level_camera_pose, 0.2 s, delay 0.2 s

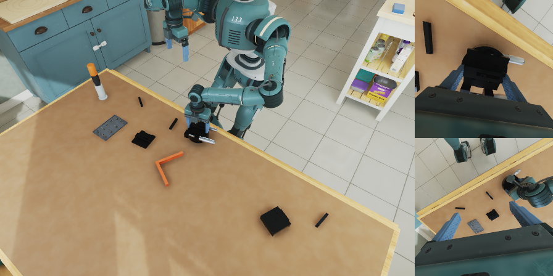R -124 640 996, 0 100 0, 62 0 -78, 110. L -41 945 842, 0 100 0, 93 0 -36, 82. Base. Camera 1019, 0 77 64, 100 0 0
R469660499500600500562500422110 L490736461500600500593500464082 B500500500

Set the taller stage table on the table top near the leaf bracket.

L490738461500600500593500464072
